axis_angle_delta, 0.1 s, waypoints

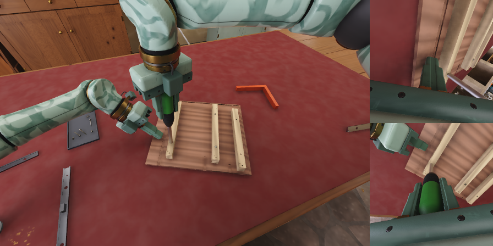R 489 -4 936, 0 0 -100, 50 -87 0, 30. L 531 35 782, -21 -66 -72, -22 -69 70, 0. Base. Head -8 50. Camera 215 -10 1208, 64 -9 -77, -13 -99 0

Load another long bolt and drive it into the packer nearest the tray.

right position: 0.0 -0.1 -0.4; rotation: 0.04 0.59 0.81 0.4; gripper: 2.0
left position: 0.0 0.0 -0.5; rotation: 0.78 0.18 -0.60 0.7
base: 0.0 0.0 0.0
head: 0.1 0.0
